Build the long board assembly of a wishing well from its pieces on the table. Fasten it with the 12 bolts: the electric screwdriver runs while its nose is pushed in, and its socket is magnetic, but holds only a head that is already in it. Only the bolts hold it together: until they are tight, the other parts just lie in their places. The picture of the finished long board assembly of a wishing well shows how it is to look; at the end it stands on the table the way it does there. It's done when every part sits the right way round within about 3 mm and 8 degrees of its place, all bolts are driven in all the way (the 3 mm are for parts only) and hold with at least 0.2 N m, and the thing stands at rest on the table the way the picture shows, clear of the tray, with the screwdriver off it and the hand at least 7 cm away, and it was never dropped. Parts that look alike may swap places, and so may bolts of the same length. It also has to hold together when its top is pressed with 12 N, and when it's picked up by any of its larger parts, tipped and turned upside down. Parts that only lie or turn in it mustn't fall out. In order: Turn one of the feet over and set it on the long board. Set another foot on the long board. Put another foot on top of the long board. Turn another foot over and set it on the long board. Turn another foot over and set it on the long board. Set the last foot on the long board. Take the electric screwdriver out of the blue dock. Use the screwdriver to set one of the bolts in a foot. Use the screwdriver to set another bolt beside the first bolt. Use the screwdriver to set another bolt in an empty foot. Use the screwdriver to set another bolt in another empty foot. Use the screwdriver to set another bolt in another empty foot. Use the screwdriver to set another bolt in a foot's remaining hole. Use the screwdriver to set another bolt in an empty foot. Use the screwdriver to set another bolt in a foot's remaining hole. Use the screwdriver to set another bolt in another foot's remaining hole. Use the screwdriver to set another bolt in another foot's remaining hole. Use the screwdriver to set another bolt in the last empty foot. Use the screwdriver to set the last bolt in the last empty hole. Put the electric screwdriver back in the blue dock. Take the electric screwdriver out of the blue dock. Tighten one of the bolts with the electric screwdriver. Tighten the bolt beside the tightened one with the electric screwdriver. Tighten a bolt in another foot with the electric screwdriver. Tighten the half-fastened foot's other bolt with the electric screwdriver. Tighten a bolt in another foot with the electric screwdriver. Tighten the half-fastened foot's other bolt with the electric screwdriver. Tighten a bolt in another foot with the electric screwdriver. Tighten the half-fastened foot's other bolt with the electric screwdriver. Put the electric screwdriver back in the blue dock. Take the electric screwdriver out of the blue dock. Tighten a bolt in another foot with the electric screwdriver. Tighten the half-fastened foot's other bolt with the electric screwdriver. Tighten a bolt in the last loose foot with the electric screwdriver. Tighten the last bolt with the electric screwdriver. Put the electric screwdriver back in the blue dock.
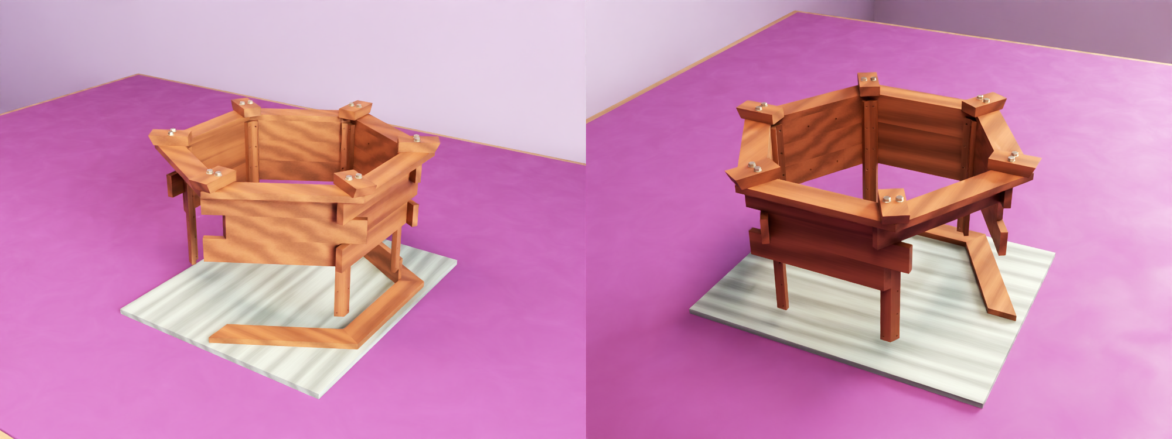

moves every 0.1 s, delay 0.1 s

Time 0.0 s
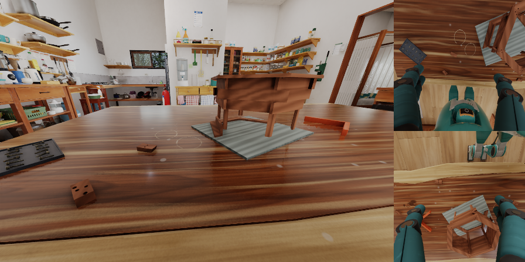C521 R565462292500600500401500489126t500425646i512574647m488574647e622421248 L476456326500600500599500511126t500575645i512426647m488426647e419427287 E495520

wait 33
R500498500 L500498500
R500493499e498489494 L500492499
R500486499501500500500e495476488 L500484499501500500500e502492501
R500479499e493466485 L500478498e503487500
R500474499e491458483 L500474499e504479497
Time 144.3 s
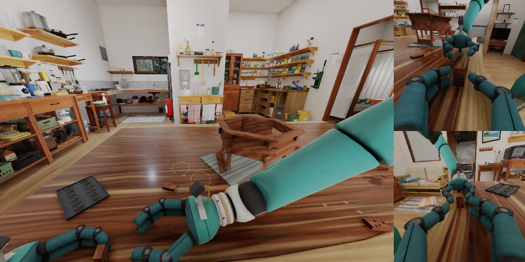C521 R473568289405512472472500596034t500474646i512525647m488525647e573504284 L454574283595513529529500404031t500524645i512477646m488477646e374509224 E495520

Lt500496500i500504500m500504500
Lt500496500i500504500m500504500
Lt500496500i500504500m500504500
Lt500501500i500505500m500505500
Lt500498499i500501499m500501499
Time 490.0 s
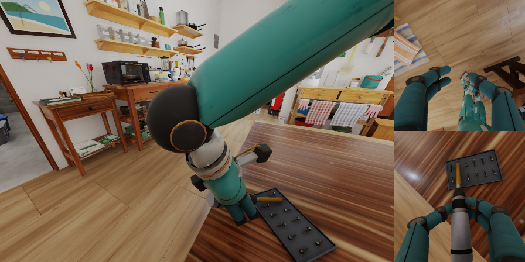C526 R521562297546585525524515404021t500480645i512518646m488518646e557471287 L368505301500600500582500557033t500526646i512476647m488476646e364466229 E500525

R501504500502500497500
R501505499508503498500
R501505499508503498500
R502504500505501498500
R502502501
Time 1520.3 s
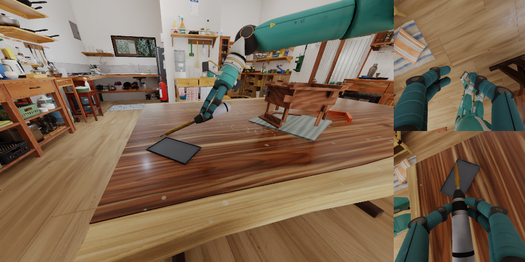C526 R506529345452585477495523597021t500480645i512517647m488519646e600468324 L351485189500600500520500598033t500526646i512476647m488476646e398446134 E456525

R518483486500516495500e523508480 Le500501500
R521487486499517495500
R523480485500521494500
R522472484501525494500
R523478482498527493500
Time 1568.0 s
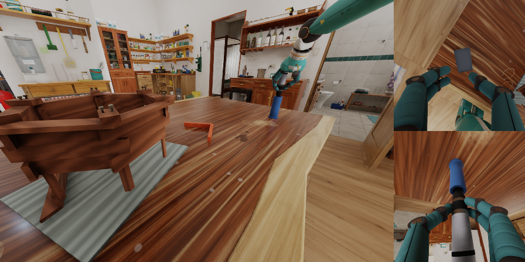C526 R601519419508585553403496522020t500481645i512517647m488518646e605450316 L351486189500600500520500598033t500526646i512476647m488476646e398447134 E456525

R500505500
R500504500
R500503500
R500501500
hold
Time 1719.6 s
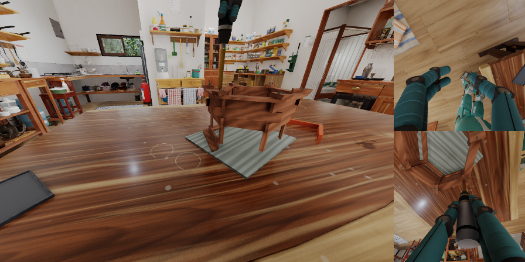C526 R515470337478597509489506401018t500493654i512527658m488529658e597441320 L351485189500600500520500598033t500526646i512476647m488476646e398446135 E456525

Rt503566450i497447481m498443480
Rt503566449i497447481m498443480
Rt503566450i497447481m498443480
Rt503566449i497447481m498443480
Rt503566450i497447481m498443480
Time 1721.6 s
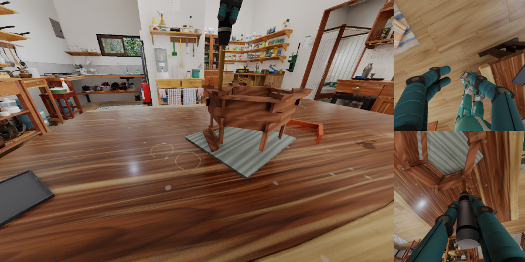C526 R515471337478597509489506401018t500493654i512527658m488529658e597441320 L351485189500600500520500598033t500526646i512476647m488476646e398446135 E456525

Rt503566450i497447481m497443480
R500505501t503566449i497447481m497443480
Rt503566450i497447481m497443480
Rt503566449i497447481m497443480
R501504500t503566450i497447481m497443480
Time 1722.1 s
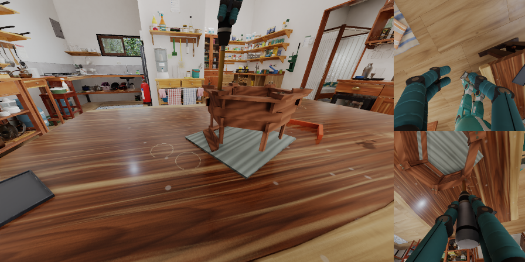C526 R515471337478597509489506401018t500493654i512526658m488529658e597441320 L351485189500600500520500598033t500526646i512476647m488476646e398446135 E456525

Rt503566449i497447481m497443480
Rt503566450i497447481m497443480
Rt503566449i497447481m497443480
Rt503566450i497447481m497443480
Rt503566449i497447481m497443480
Rt503566450i497447481m497443480
Rt503566449i497447481m497443480
Rt503566450i497447481m497443480
Rt503566449i497447481m497443480
Rt503566450i497447481m497443480
Rt503566449i497447481m497443480
Rt503566450i497447481m497443480
Rt503566449i497447481m497443480
Rt503566450i497447481m497443480
Rt503566449i497447481m497443480
Rt503566450i497447481m497443480
Rt503566449i497447481m497443480
Rt503566450i497447481m497443480
Rt503566449i497447481m497443480
Rt503566450i497447481m497443480
Rt503566449i497447481m497443480
Rt503566450i497447481m497443480
Rt503566449i497447481m497443480
Rt503566450i497447481m497443480
Rt503566449i497447481m497443480
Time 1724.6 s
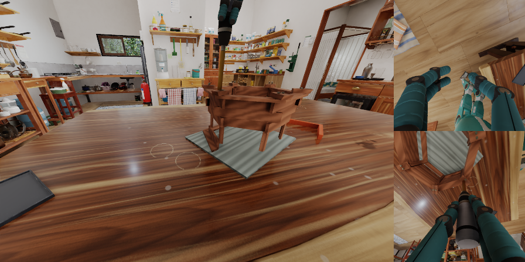C526 R515471337478597509489506401018t500493654i512526658m488529658e597441320 L351485189500600500520500598033t500526646i512476647m488476646e398446135 E456525

Rt503566450i497447481m497443480
Rt503566449i497447481m497443480
Rt503566450i497447481m497443480
Rt503566449i497447481m497443480
Rt503566450i497447481m497443480
Rt503566449i497447481m497443480
Rt503566450i497447481m497443480
Rt503566449i497447481m497443480
Rt503566450i497447481m497443480
Rt503566449i497447481m497443480
Rt503566450i497447481m497443480
Rt503566449i497447481m497443480
Rt503566450i497447481m497443480
Rt503566449i497447481m497443480
Rt503566450i497447481m497443480
Rt503566449i497447481m497443480
Rt503566450i497447481m497443480
Rt503566449i497447481m497443480
Rt503566450i497447481m497443480
Rt503566449i497447481m497443480
Rt503566450i497447481m497443480
Rt503566449i497447481m497443480
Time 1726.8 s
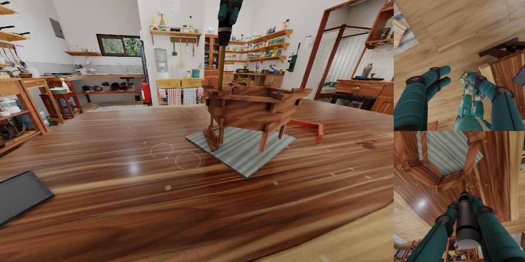C526 R515471337478597509489506401018t500493654i512526658m488529658e597441320 L351485189500600500520500598033t500526646i512476647m488476646e398446135 E456525

Rt503566450i497447481m497443480
Rt503566449i497447481m497443480
Rt503566450i497447481m497443480
Rt503566449i497447481m497443480
Rt503566450i497447481m497443480
Rt503566449i497447481m497443480
Rt503566450i497447481m497443480
Rt503566449i497447481m497443480
Rt503566450i497447481m497443480
Rt503566449i497447481m497443480
Rt503566450i497447481m497443480
Rt503566449i497447481m497443480
Rt503566450i497447481m497443480
Rt503566449i497447481m497443480
Rt503566450i497447481m497443480
Rt503566449i497447481m497443480
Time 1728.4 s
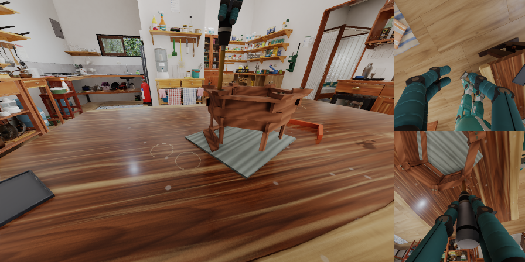C526 R515471337478597509489506401018t500493654i512526658m488529658e597441320 L351485189500600500520500598033t500526646i512476647m488476646e398446135 E456525

Rt503566450i497447481m497443480
Rt503566449i497447481m497443480
Rt503566450i497447481m497443480
Rt503566449i497447481m497443480
R500498501t503566450i497447481m497443480
R500489502t503566449i497447481m497443480
R498487512t503566450i497447481m497443480
R496488526500500500500t503566449i497447481m497443480
R495493535t503566450i497447481m497443480
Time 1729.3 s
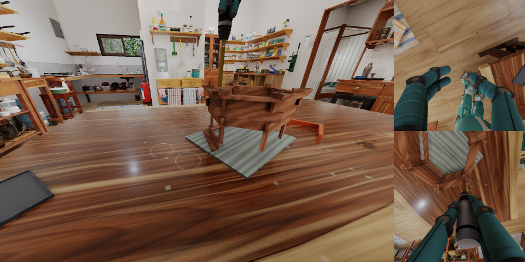C526 R515468339478597508489506401018t500493654i512526658m488529658e595439320 L351484189500600500520500598033t500526646i512476647m488476646e398446135 E456525

R494497539499500499500t503566449i497447481m497443480
R494499538t503566450i497447481m497443480
R494500534t503566449i497447481m497443480
R495499529t503566450i497447481m497443480
R497499523t503566449i497447481m497443480
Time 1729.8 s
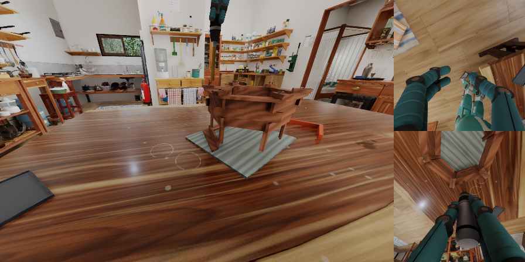C526 R511466359479598507489505401018t500493654i512526658m488529658e586435323 L351484189500600500520500598033t500526646i512476647m488476646e398446134 E456525

R498500517t503566450i497447481m497443480
R498501513t503566449i497447481m497443480
R498500508t503566450i497447481m497443480
Rt503566449i497447481m497443480
Rt503566450i497447481m497443480
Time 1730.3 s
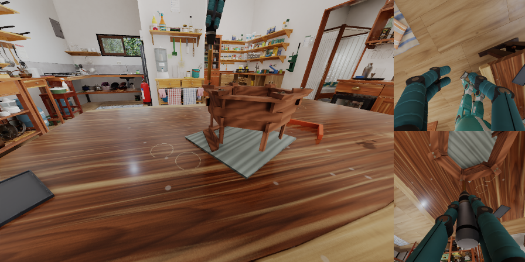C526 R510466368479598507489505401018t500493654i512526658m488529658e581433324 L351484189500600500520500598033t500526646i512476647m488476646e398446134 E456525

Rt503566449i497447481m497443480
Rt503566450i497447481m497443480
Rt503566449i497447481m497443480
Rt503566450i497447481m497443480
Rt503566449i497447481m497443480
Rt503566450i497447481m497443480
Rt503566449i497447481m497443480
Rt503566450i497447481m497443480
Rt503566449i497447481m497443480
Rt503566450i497447481m497443480
Rt503566449i497447481m497443480
Rt503566450i497447481m497443480
Rt503566449i497447481m497443480
Rt503566450i497447481m497443480
Rt503566449i497447481m497443480
Rt503566450i497447481m497443480
Rt503566449i497447481m497443480
Rt503566450i497447481m497443480
Rt503566449i497447481m497443480
Rt503566450i497447481m497443480
Rt503566449i497447481m497443480
Rt503566450i497447481m497443480
Rt503566449i497447481m497443480
Rt503566450i497447481m497443480
Rt503566449i497447481m497443480
Rt503566450i497447481m497443480
Rt503566449i497447481m497443480
Rt503566450i497447481m497443480
Rt503566449i497447481m497443480
Rt503566450i497447481m497443480
Rt503566449i497447481m497443480
Rt503566450i497447481m497443480
Rt503566449i497447481m497443480
Rt503566450i497447481m497443480
Rt503566449i497447481m497443480
Rt503566450i497447481m497443480
Rt503566449i497447481m497443480
Rt503566450i497447481m497443480
Rt503566449i497447481m497443480
Rt503566450i497447481m497443480
Rt503566449i497447481m497443480
Rt503566450i497447481m497443480
Rt503566449i497447481m497443480
Rt503566450i497447481m497443480
Rt503566449i497447481m497443480
Rt503566450i497447481m497443480
R501500500t503566449i497447481m497443480
R501501500t503566450i497447481m497443480
R501503500t503566449i497447481m497443480
R500504500t503566450i497447481m497443480
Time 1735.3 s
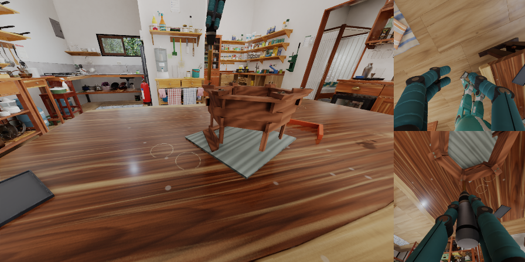C526 R510467368479598508489505401018t500493654i512526658m488529658e582433324 L351484189500600500520500598033t500526646i512476647m488476646e398446135 E456525

R500504500t503566449i497447481m497443480
R500504500t503566450i497447481m497443480
R500504500t503566449i497447481m497443480
R500505500t503566450i497447481m497443480
R500507500t503566449i497447481m497443480
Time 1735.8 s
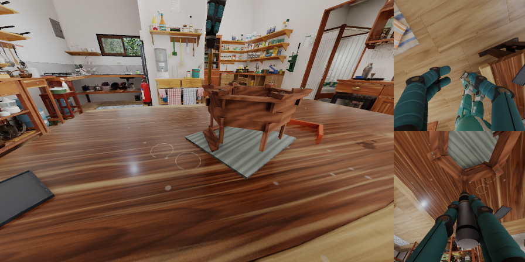C526 R510469368479598508489505401018t500493654i512526658m488529658e582433324 L351484189500600500520500598033t500526646i512476647m488476646e398446135 E456525

R501508500t503566450i497447481m497443480
R501507500t503566449i497447481m497443480
R500506499t503566450i497447481m497443480
Rt503566449i497447481m497443480
R500506501t503566450i497447481m497443480
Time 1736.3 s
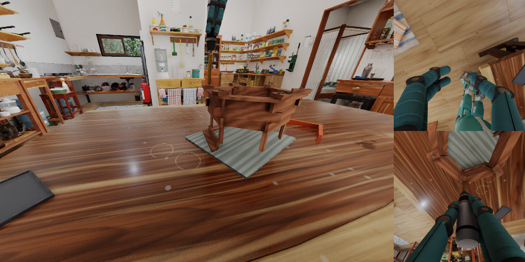C526 R510470367479597508489505401018t500493654i512526658m488529658e583434324 L351485189500600500520500598033t500526646i512476647m488476646e398446135 E456525

Rt503566449i497447481m497443480
Rt503566450i497447481m497443480
R500505501t503566449i497447481m497443480
Rt503566450i497447481m497443480
Rt503566449i497447481m497443480
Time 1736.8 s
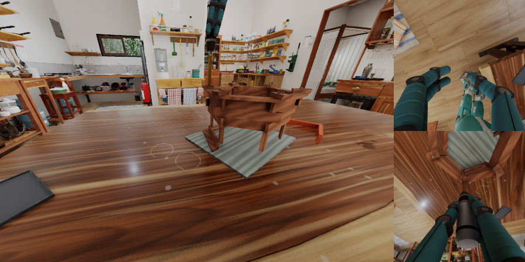C526 R510471368479597508489505401018t500493654i512526658m488529658e583434324 L351485189500600500520500598033t500526646i512476647m488476646e398446135 E456525

Rt503566450i497447481m497443480
Rt503566449i497447481m497443480
R500505501t503566450i497447481m497443480
Rt503566449i497447481m497443480
Rt503566450i497447481m497443480
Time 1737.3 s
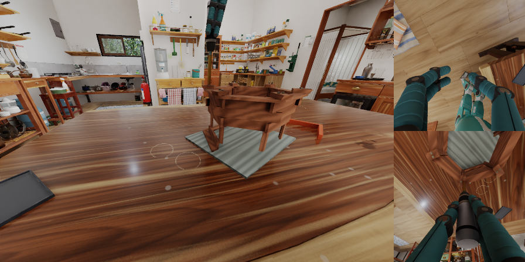C526 R510471368479597507489505401018t500493654i512526658m488529658e583434324 L351485189500600500520500598033t500526646i512476647m488476646e398446135 E456525

Rt503566449i497447481m497443480
R500505500t503566450i497447481m497443480
Rt503566449i497447481m497443480
Rt503566450i497447481m497443480
Rt503566449i497447481m497443480
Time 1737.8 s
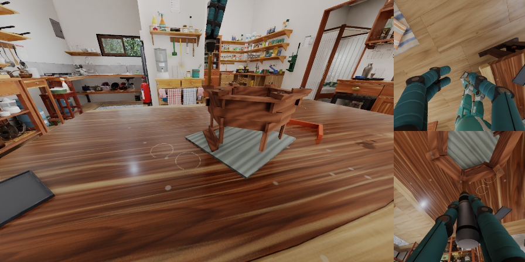C526 R510471368479597507489505401018t500493654i512526658m488529658e583434324 L351485189500600500520500598033t500526646i512476647m488476646e398446135 E456525

R500505501t503566450i497447481m497443480
Rt503566449i497447481m497443480
Rt503566450i497447481m497443480
Rt503566449i497447481m497443480
Rt503566450i497447481m497443480
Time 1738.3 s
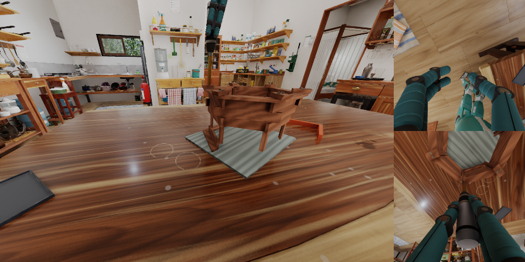C526 R510471368479597507489505401018t500493654i512526658m488529658e583434324 L351485189500600500520500598033t500526646i512476647m488476646e398446135 E456525

Rt503566449i497447481m497443480
Rt503566450i497448481m497443480
Rt503567449i497447481m497443480
Rt503566450i497447481m497443480
Rt503567449i497447481m497443480
